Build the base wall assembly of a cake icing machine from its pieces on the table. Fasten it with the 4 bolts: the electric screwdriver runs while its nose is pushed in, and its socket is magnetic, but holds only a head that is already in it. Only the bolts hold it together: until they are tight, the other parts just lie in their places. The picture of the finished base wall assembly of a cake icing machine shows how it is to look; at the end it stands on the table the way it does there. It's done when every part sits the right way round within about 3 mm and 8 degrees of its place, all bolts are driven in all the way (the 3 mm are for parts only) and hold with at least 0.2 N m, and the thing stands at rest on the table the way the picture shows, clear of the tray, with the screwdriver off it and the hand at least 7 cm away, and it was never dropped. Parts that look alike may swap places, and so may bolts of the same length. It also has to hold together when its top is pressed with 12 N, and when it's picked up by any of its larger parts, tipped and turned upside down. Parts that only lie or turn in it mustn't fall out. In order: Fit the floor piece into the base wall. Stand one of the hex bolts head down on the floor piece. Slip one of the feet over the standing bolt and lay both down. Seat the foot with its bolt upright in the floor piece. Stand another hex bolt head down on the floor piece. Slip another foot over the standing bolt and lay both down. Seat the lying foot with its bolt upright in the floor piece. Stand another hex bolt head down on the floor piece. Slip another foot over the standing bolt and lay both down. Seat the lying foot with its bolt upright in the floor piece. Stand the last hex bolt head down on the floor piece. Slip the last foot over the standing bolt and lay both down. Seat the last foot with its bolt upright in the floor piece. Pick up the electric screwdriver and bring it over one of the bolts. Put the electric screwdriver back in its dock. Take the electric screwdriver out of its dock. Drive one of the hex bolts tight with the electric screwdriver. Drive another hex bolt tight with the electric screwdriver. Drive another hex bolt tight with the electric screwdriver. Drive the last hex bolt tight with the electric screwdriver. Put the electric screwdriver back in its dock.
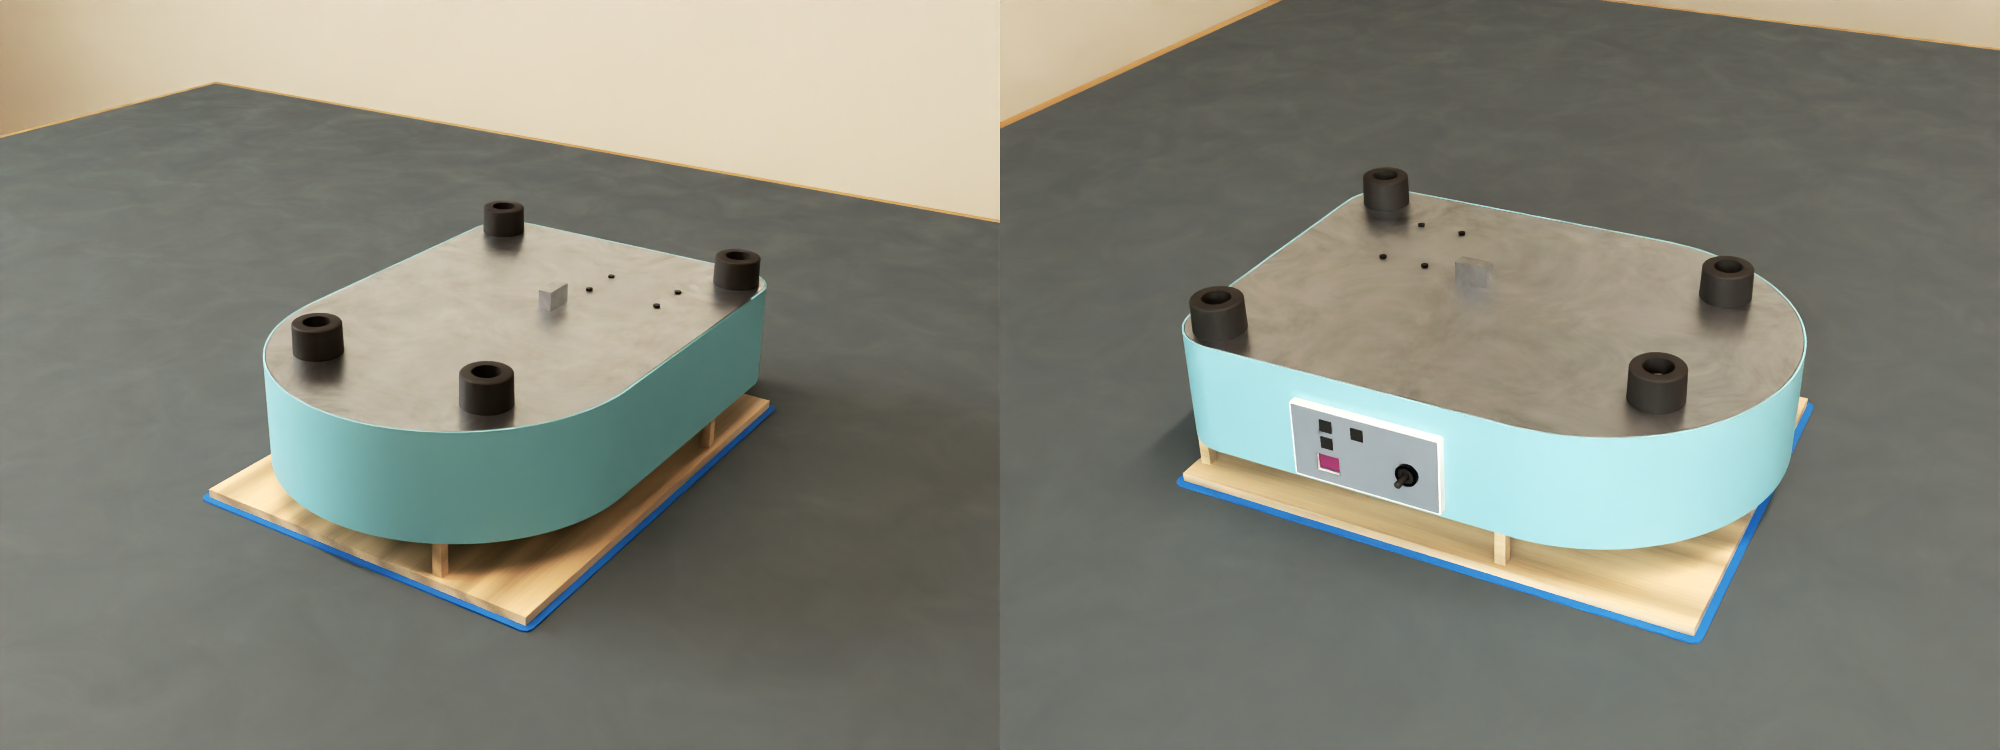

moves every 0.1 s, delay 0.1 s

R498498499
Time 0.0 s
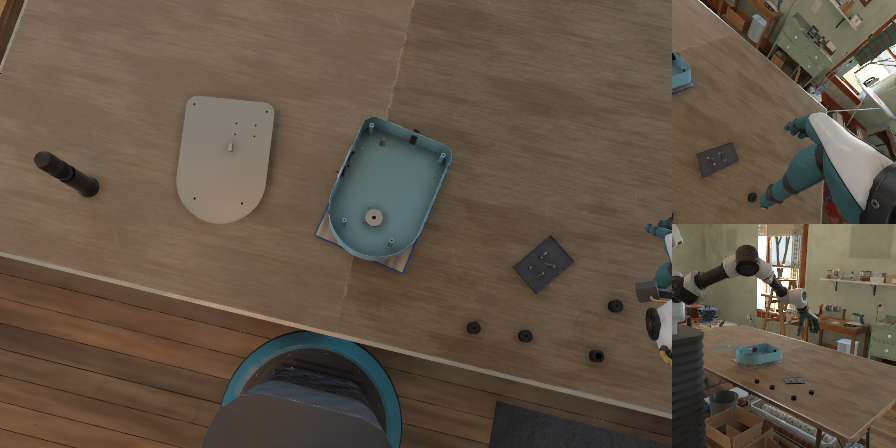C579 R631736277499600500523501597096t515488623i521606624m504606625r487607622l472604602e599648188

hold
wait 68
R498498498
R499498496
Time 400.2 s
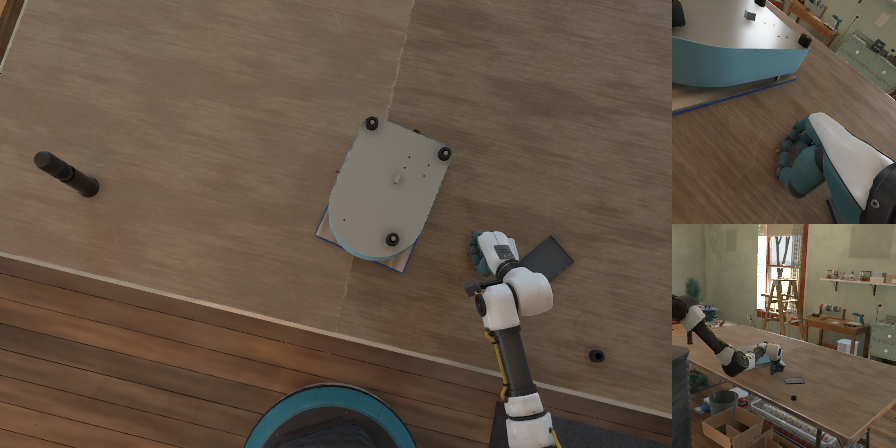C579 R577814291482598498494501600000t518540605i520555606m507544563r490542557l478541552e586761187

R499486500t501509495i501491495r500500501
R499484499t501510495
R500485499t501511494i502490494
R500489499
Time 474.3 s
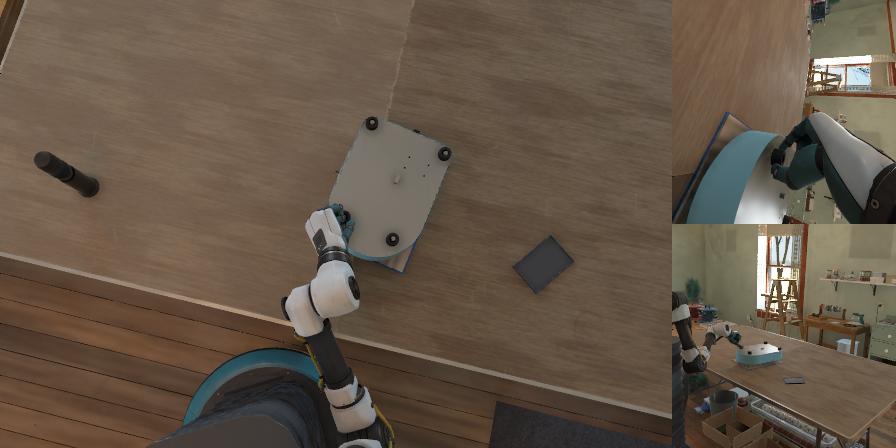C579 R503786306548571552427500569012t515527624i515563626m507545563r490543557l478541551e513780195

hold
Rl500500501
hold
hold
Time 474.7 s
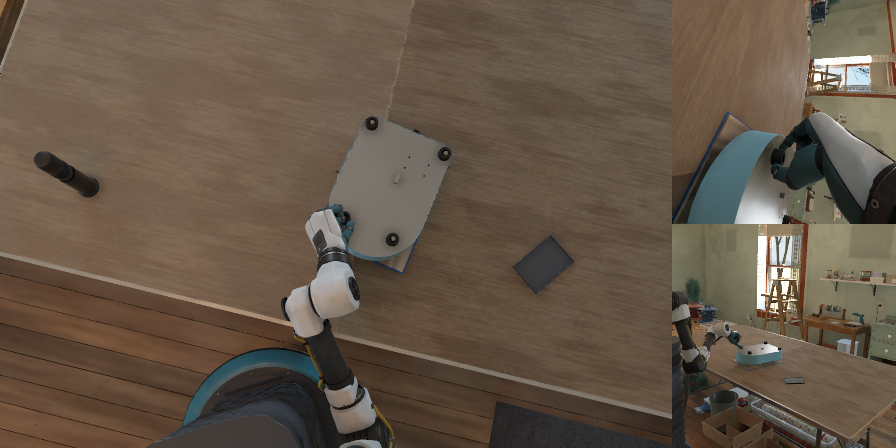C579 R503786306548571551427500569012t515527624i515563626m507544564r490543557l478541552e513780195

hold
hold
hold
hold
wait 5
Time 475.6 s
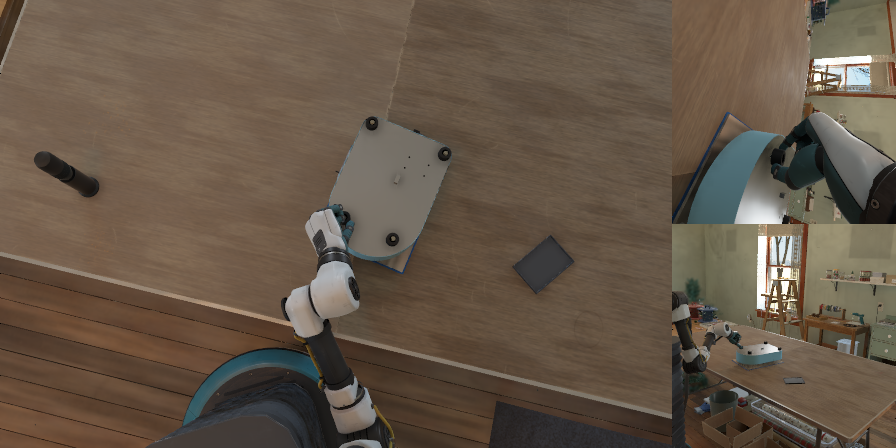C579 R503786306548571552427500569012t515527624i515563626m507544564r490543557l478541552e513780195

hold
R499499499501500501500
R500500499502500502500
R500501499
R500501499
R499501499
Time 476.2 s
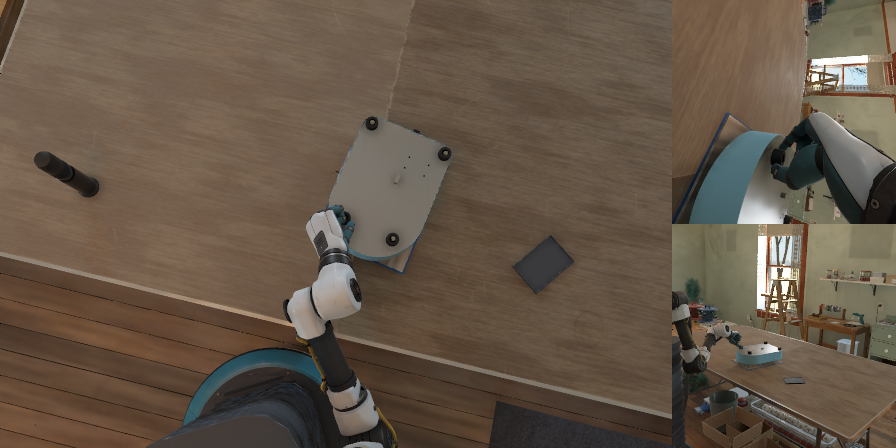C579 R504786306547571553427498569012t515527624i515563626m507544564r490543557l478541552e515780194

R499501499
R499501499
R499501499
hold
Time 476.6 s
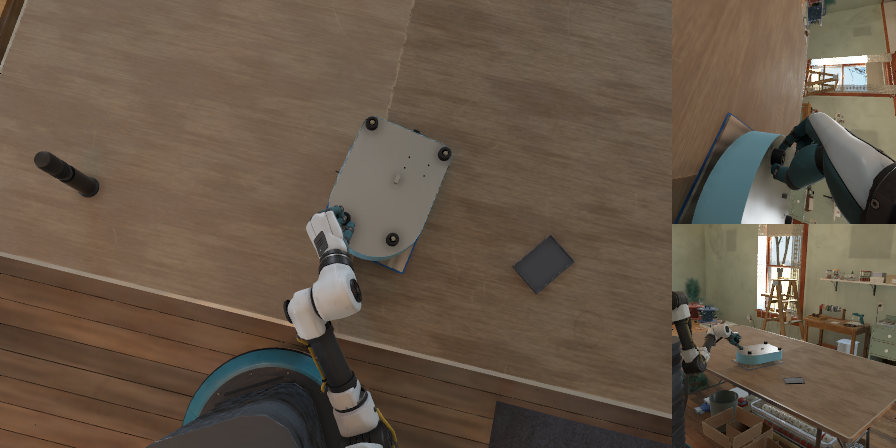C579 R504787306547571553427497569012t515527624i515563626m507544564r490543557l478541552e515780193

R499498499t502509498
hold
R499498500
Rt501509498
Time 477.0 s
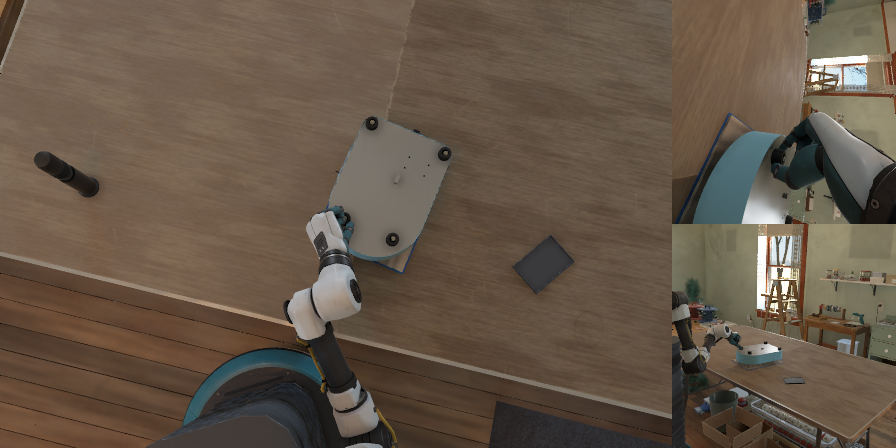C579 R504787306547571553427497569010t516528624i516562626m507544564r490543557l478541552e515780193

hold
hold
Rt501507499i501494498
Rt500503499i500497499
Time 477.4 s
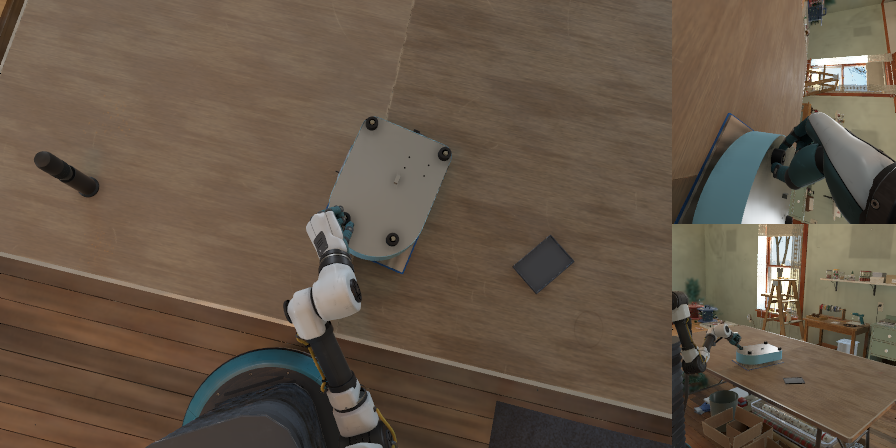C579 R504787306547571553427497569010t516528624i516562626m507544564r490543557l478541552e515780193

Rt500499500i500501500
Rt500497500i500503500
Rt500495500i500505500
Rt500490500i500512500m500499504r500499503l500499503
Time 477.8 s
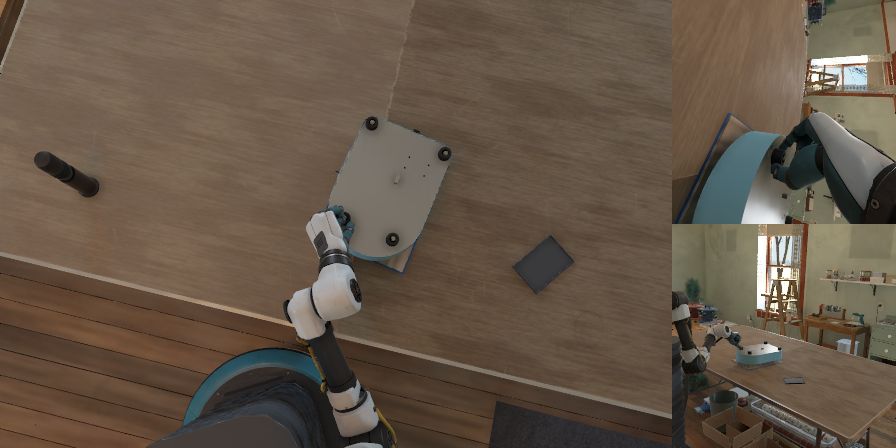C579 R504787306547571553427497569012t516527624i515564626m507544564r490543557l478541552e515780193

Rt500494500i500509500m500500506r500498506l500499504
Rt500498500m500499507r500498507l501498505
Ri500500499m500500506r500499505l501499504
Rr500500503
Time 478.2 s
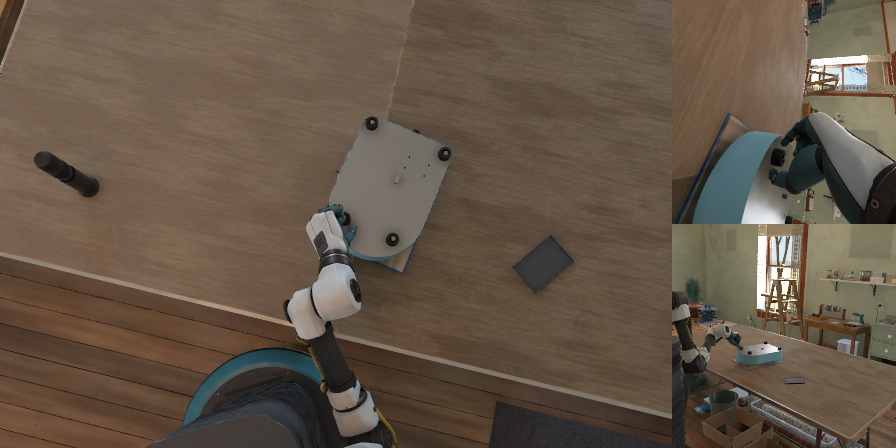C579 R503787306547571553427497569024t516519624i515574626m507544570r490541562l478540556e515780193

Rt499500500r500500502l500500502
Rm500500501
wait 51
R499492499
R499483499t500495500i499506500
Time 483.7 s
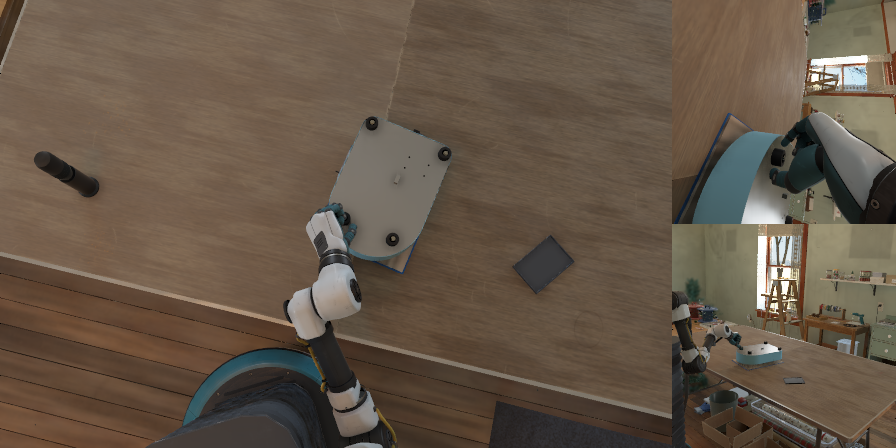C579 R504787306547571553427497569023t515520624i515573625m507543574r490541566l479539559e515780193

R499474499t500486500i499514500
R500470499t500495500i500505500
R500472499t500487500i500512500
R500479499t500483500i500514501
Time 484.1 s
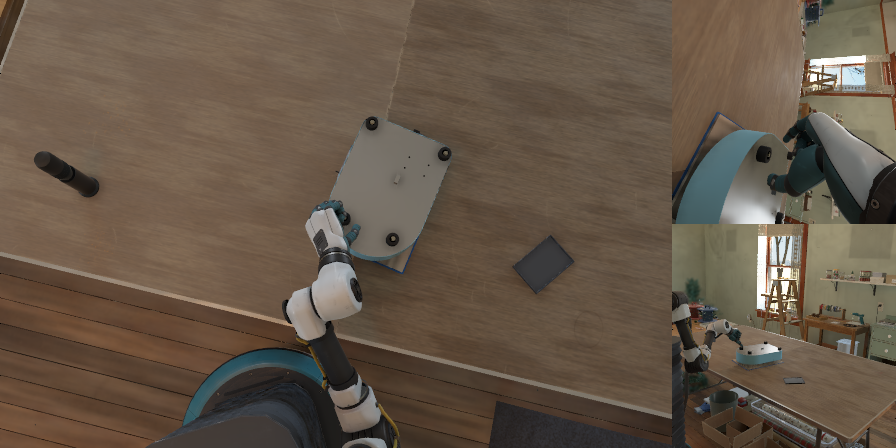C579 R504779306547571553427497569037t515511624i515583625m507543574r490541566l479539559e516779197

R499488500i500515501
Ri500509500
hold
R499499499
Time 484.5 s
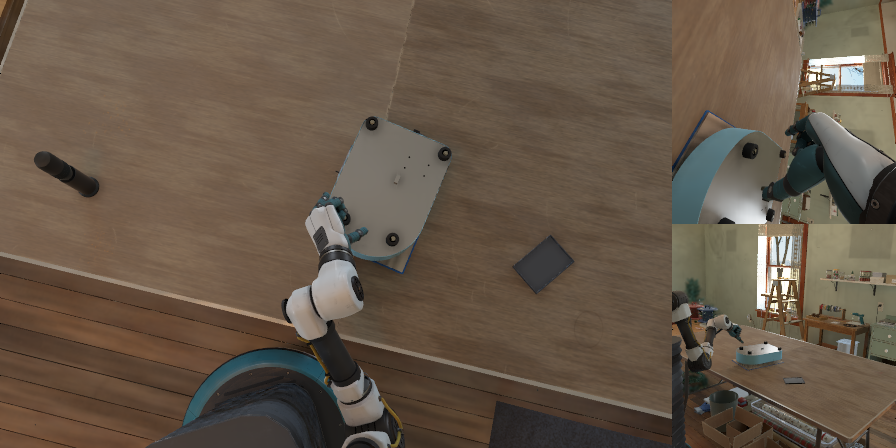C579 R504774306547571553427497569061t515495625i515599626m507543574r490541566l479539559e517778200

hold
B501501501
B504506509
B509516522
R496498500500500500500 B515528536
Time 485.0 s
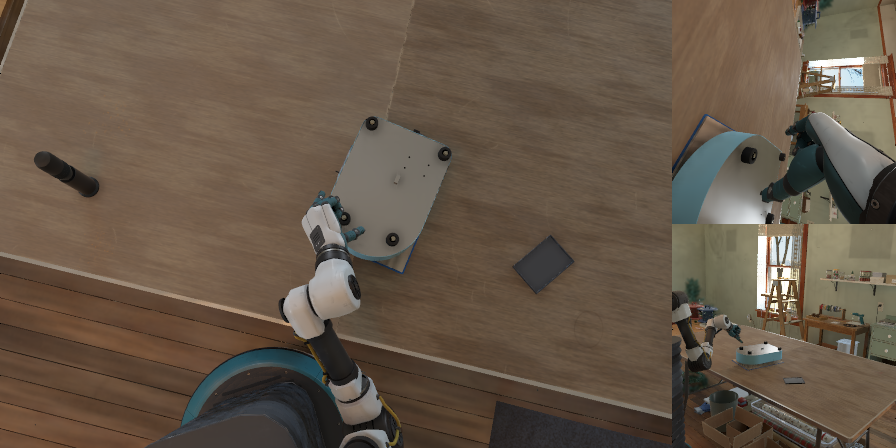C579 R500774307546571554426497567062t515494624i515599626m507543574r490541566l479539559e516778201

B520538548
B524546559
B526552567
B528556572
